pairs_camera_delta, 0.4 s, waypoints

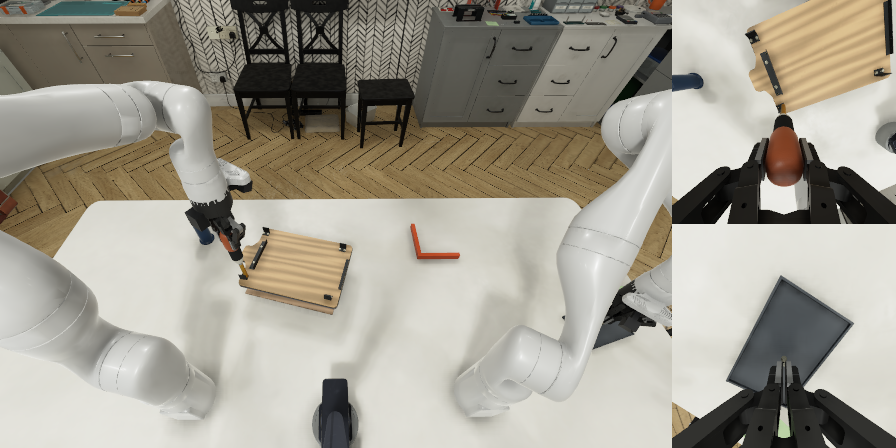R 720 245 803, 0 64 77, -73 -52 43, 2. L -244 30 689, 0 66 76, 82 43 -37, 34. Camera 1581, 0 -63 -77

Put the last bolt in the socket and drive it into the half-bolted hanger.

R: rotation rx=+0.0 ry=-0.1 rz=+0.0 grip=-2 | L: position x=+1 y=+3 z=+4 rotation rx=-0.1 ry=-0.1 rz=+0.1 grip=-34
